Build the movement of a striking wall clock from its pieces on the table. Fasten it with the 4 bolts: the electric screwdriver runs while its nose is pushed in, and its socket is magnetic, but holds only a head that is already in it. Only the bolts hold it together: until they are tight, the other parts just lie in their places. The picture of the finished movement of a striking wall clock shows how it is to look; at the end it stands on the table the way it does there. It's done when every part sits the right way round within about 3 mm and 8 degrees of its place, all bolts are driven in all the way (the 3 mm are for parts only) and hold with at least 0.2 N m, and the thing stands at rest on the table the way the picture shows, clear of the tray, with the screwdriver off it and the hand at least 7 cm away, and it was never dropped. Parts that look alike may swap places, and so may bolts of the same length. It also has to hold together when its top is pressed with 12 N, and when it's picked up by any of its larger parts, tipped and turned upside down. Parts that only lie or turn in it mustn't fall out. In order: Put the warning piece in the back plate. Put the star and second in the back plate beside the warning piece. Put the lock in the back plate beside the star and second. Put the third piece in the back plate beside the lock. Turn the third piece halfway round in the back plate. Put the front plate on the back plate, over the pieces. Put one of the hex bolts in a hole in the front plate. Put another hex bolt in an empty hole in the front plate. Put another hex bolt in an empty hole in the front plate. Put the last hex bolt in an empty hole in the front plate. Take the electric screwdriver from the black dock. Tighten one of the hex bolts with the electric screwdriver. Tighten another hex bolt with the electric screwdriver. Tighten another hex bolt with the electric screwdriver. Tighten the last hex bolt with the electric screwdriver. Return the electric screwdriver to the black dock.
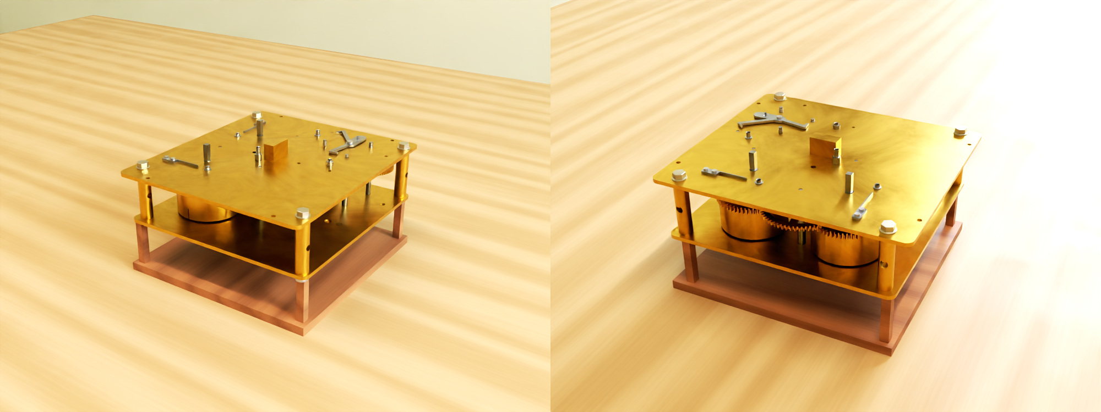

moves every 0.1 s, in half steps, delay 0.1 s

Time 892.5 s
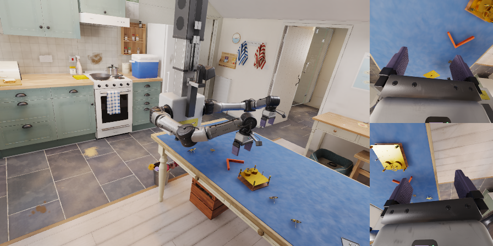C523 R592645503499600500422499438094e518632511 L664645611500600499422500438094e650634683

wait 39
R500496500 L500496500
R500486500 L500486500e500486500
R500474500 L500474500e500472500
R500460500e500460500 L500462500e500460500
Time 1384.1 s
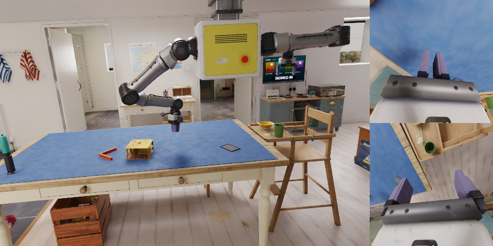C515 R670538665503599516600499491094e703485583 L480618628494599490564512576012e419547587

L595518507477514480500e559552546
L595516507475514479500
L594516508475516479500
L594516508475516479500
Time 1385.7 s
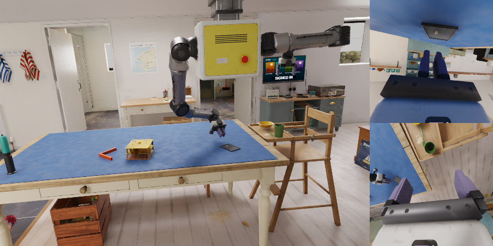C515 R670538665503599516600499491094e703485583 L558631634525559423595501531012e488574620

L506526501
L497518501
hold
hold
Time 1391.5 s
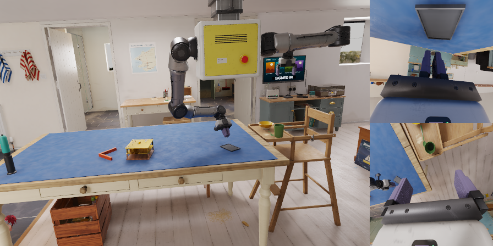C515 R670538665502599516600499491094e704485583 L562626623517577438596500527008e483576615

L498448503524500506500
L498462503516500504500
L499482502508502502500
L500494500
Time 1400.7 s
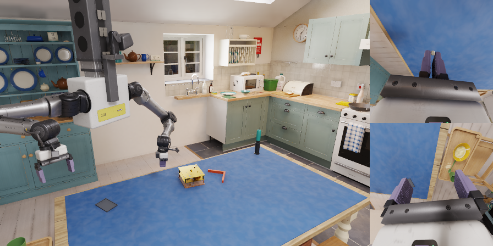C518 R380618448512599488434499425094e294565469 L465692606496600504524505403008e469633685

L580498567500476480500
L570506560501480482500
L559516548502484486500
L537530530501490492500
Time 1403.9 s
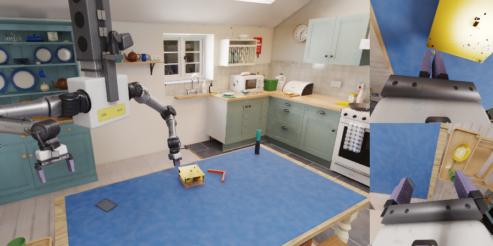C518 R380618448512599488434499425094e294565469 L486703624513599506545500411008e467625696

L500514500500498500500
L500512500
L502508499
L502506499
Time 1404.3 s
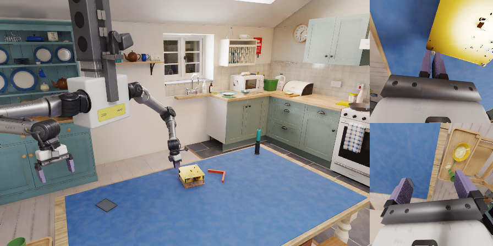C518 R380618448512599488434499425094e294565469 L486706624513599506546500411008e466627695

hold
L499504498
hold
L500508500
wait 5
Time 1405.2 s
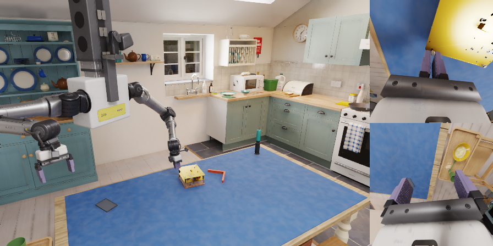C518 R380618448512599488434499425094e294565469 L487707624513599506546500411008e466628694

hold
L500506500
L501506502
hold
L502506503
L504506502
L506506501
L507506502e506498498
hold
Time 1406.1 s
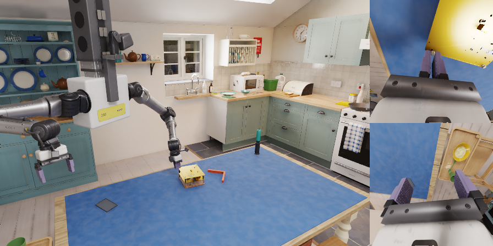C518 R380618448512599488434499425094e294565469 L487707624513599506546500411008e466627695

L502506503500500497500
L505506504502500493500
L502506503506500488500
L501508502508500484500
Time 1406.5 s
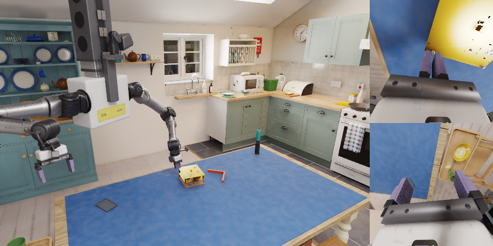C518 R380618448512599488434499425094e294565469 L488707625518598508546499411008e466628694

L498508501510500483500
L497510500510500483500
L497510500508500484500
L497510500508500487500
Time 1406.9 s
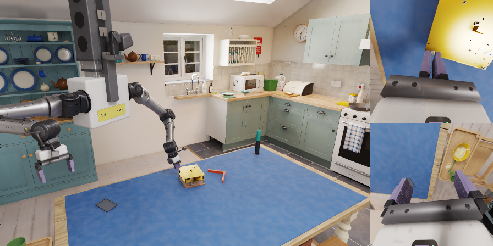C518 R380618448512599488434499425094e294565469 L488708625530594515546499411008e465630693

L497510500
L497510500
L497510500498500501500
hold
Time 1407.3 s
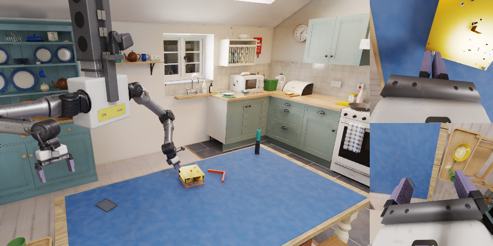C518 R381618448512599488434499425094e294565469 L487708624534592517546499411008e464632691

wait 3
L496506501
L494500502
L494496502494502512500
L498494501490502523500
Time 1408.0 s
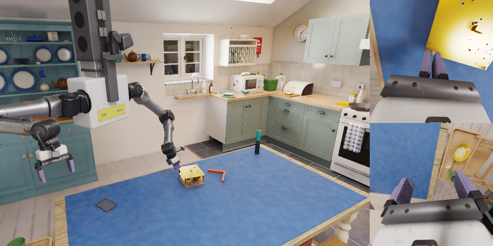C518 R380618448512599488434499425094e294565469 L487708625534593516546499411008e464631692

L503494500486500528500
L499498498486498528500
L499502498490500520500
L500504500
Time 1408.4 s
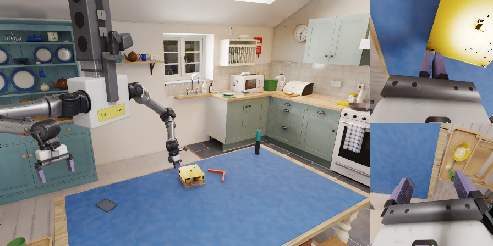C518 R380618448512599488434499425094e294565469 L487707625517598508546499411008e466628695

L500506500
L500506503
L501506502
L503506500
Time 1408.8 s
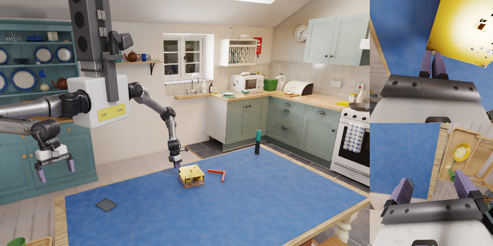C518 R380618448512599488434499425094e294565469 L487707625513599506546499411008e466627695

hold
L502504503
L502504503502500499500
L504504502502500496500
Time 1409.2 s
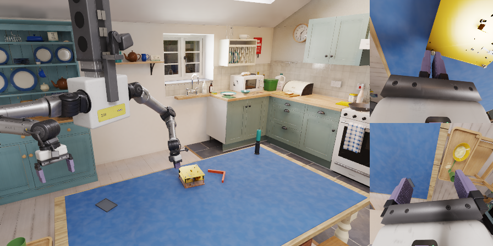C518 R380618448512599488434499425094e294565469 L487707625513599506546499411008e466627695

L500504500506500491500e502504493
L500504500508500484500
L499504498508500481500
L499504498508500481500
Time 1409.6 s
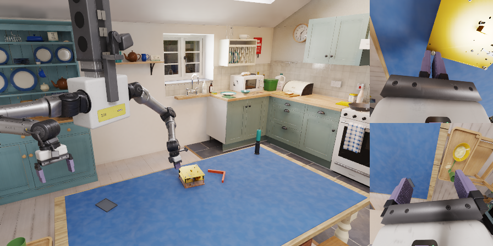C518 R380618448512599488434499425094e294565469 L487708625520598510546500411008e466628694

L500504500510500483500
L500504500508500484500
L500504500506500488500
L497504500
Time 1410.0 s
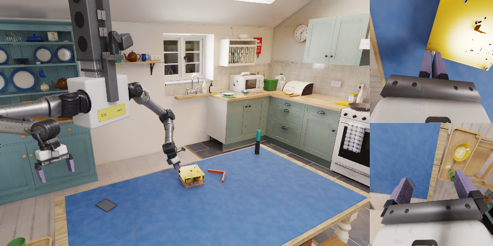C518 R380618448512599488434499425094e294565469 L487709625533593516546499411008e464632691

hold
hold
hold
hold
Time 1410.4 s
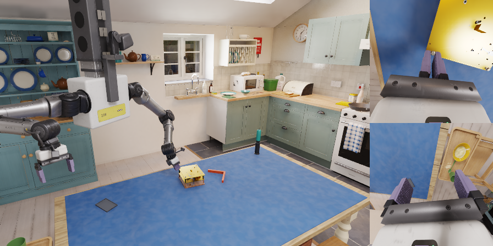C518 R380618448512599488434499425094e294565469 L487709625534592517546499411008e464632691

hold
hold
L500502497498500501515
L500502497500500500504
L500502497500500500500
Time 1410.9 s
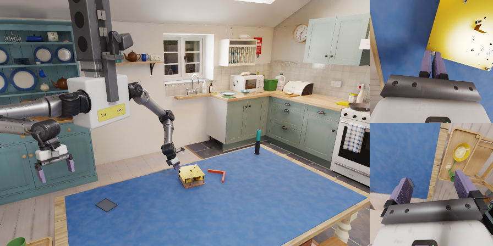C518 R380618448512599488434499425094e294565469 L487709625534592517546499411008e464632691

hold
hold
hold
hold
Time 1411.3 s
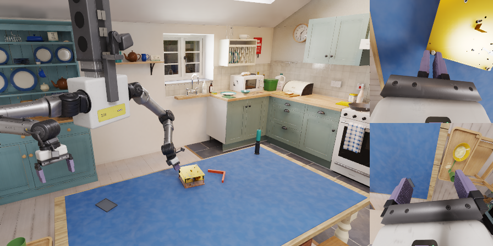C518 R380618448512599488434499425094e294565469 L487709625534592517546499411012e464633691

hold
hold
L499494498
L495484496
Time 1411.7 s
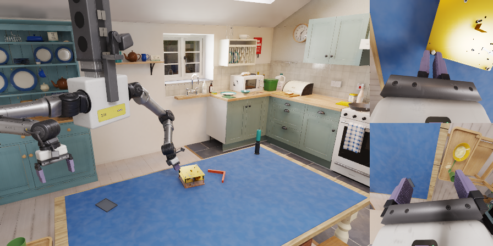C518 R380618448512599488434499425094e294565469 L487709625534592517546499411012e464633691

L495472496
L498462497
L502450499
L502440499e517474512
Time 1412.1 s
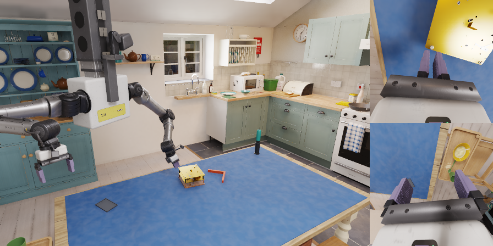C518 R380618448512599488434499425094e294565469 L486702624534593517546499411012e465631692

L500444500
L500458503
L500478503
L501492502
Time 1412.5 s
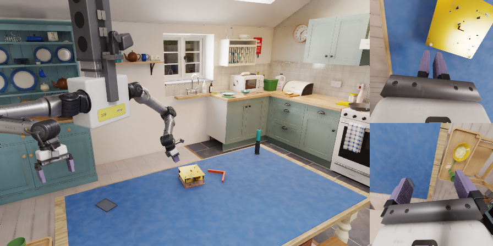C518 R380618448512599488434499425094e294565469 L486692624534593517546499411012e467626695

hold
hold
L500500500
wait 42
B501501499
B504506497
B508515495
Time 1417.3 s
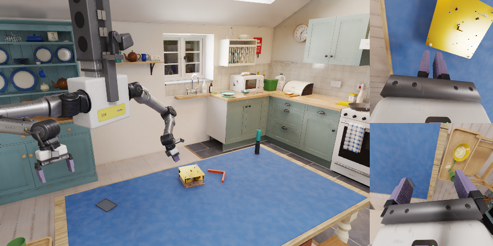C518 R380618448512599488434499425094e294565469 L486691624534593517545499411012e468626695

B513523492
B517531488
B521538485
B524544483
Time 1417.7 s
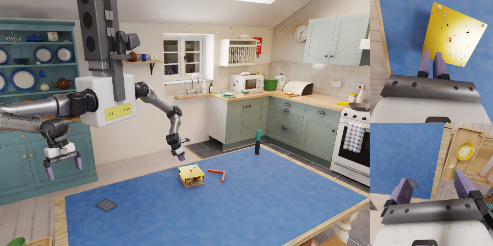C518 R388618455511599488431499427094e303565479 L500692627535593516542499409012e485626699

B526550482
B528554480
B529558478
B529561477
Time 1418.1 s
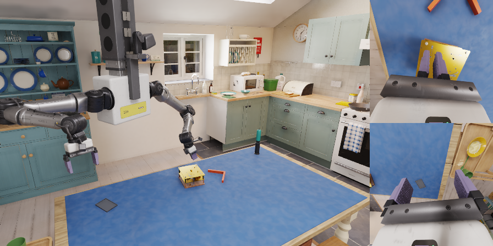C518 R400618466511599487428499431094e314565492 L521691632536592514538499407012e505626704

B528563477
B527564477
B526563477
B524561478
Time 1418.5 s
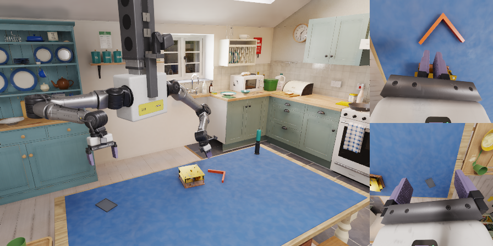C518 R418618483510599486422499437094e337565518 L552691639537592511530499405012e545626713

B521558479
B519554481
B516548483
B513542485
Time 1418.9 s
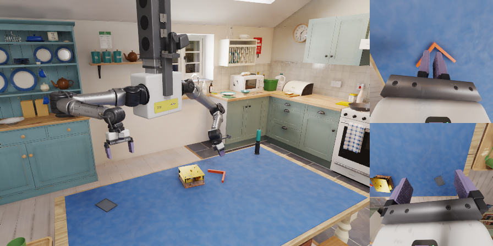C518 R432618497509599486419499441094e352565536 L574691645537592509525499403012e572626718

B511534488
B508527491
B504518494
B502509497
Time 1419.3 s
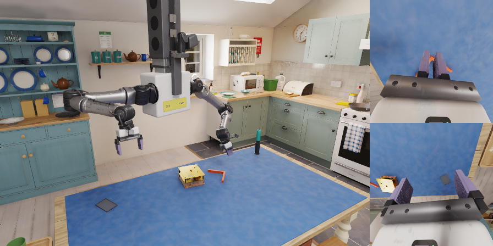C518 R439618504509599486417499444094e360565546 L585691648537592508522499402012e585626721

hold
hold
hold
hold
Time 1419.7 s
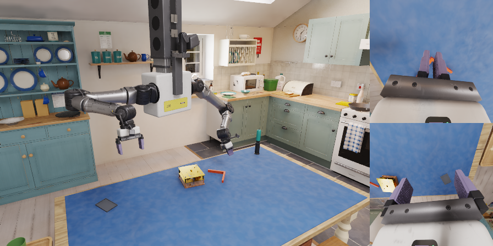C518 R439618504508599486417499444094e361565546 L585691648537592508522499402012e585626721

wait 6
L500500500500500500540
L504492505500496500500
L511482512500492503500
L524464522498484504500
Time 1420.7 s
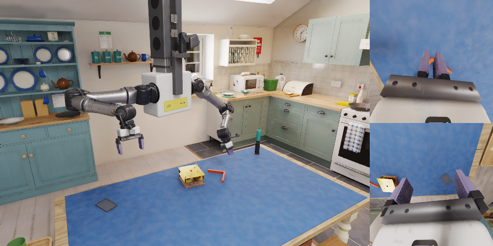C518 R439618504508599486417499444094e361565546 L586690649536593508524499403012e586624722

L535448534498476507500
L541434542496472508500
L545428544496468508500
L548428547497466510500
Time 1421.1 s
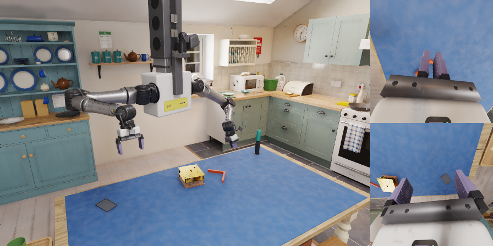C518 R439618504509599486417499444094e361565546 L595676657529595513544498410018e590612730

L553432550497466510500
L558444557494466509500
L563460560493464508500
L568476564493464508500
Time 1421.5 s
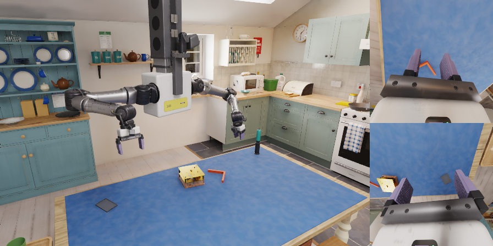C518 R439618504509599486417499444094e361565546 L605665667520597515563499422049e592597737

L573490568492466506500
L577498570492468506500
L575502574492468506500
L571502572492466506500
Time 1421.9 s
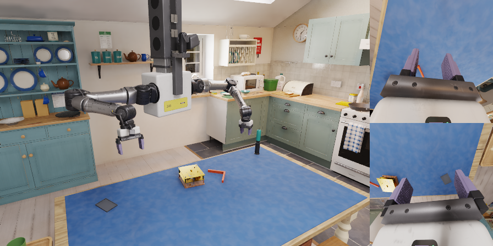C518 R439618504509599486417499444094e361565546 L621663682511598513581499441052e592579743

L570498567494466505500
L571498564492466503500
L574500565491468504500
L576500568491468504500
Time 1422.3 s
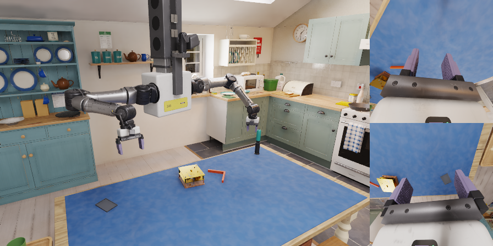C518 R439618504509599486417499444094e361565546 L637663697505599509593499464052e592570744

L576500568491466502500
L572500566491468502500
L566500561491470502500
L553500548494476502500
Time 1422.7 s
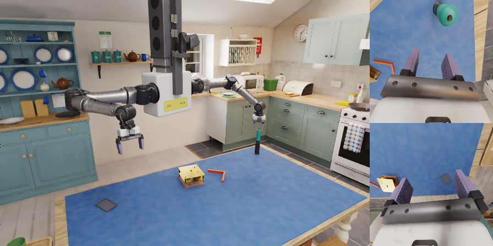C518 R439618504509599486417499444094e361565546 L653663712501600503599500487052e592572744

L537502532497484500500
L519502518499490498500
hold
L501500502500500500500
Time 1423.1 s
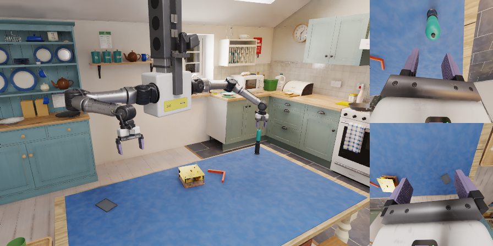C518 R439618504508599486417499444094e361565546 L660663718501600500600499499052e592577743

hold
hold
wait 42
L501504504
L501512514
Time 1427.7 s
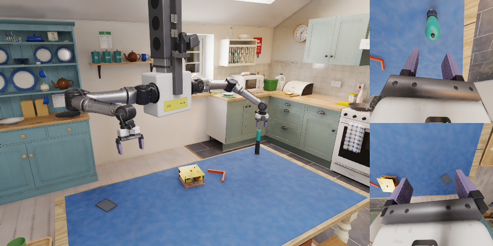C518 R439618504508599486417499444094e361565546 L660663718500600500600500498052e592577743

L499522526
L496530535
L496534535
L498538524
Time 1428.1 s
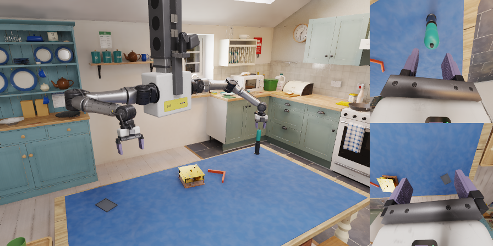C518 R439618504508599486417499444094e361565546 L660667724500600500600500498052e592579743

L500544513
L500548507
L501542502
L502532499
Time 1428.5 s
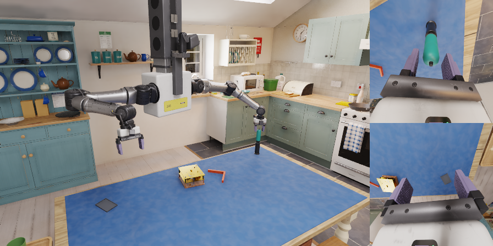C518 R439618504508599486417499444094e361565546 L659677727500600500600500498052e592588741

L500522497
L499516498
L500514500
L500514500
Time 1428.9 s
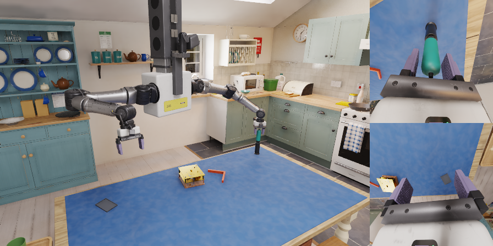C518 R439618504508599486417499444094e361565546 L659682727500600500600500499052e592591741

L500512500
hold
hold
hold
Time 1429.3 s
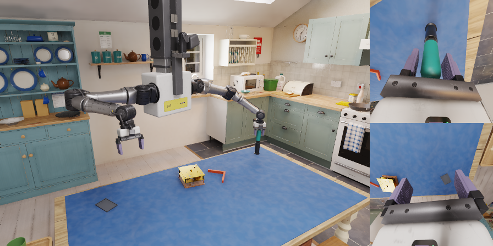C518 R439618504508599486417499444094e361565546 L659684727500600500600500498052e592593740

hold
L499500498500500500460
L500500500500500500460
L500500500500500500460
hold
L500500500500500500460
L500500500500500500460
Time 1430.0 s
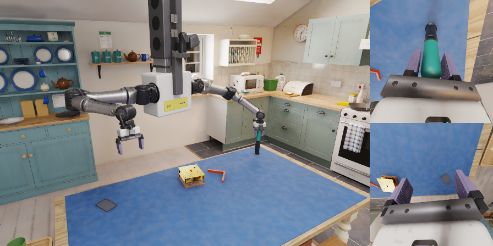C518 R439618504508599486417499444094e361565546 L659684727500600500600500498037e592593740

hold
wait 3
L500496500
L500484500
L501468502
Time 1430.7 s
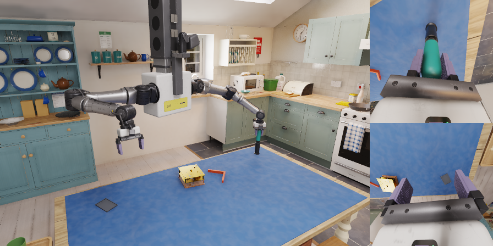C518 R439618504508599486417499444094e361565546 L659684727500600500600500498036e592593740

L501452502
L500448500
L500448500
L500446500
